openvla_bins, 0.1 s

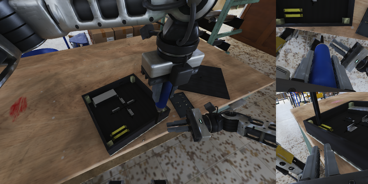R 124 136 447, -98 16 15, -2 -76 65, 10. L 66 7 307, 0 66 75, 94 -26 23, 31. Base. Head -1 48. Camera 1264, 0 -67 -75

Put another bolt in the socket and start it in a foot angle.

137 121 136 133 143 111 23 115 121 134 128 128 128 1 128 128 128 128 128
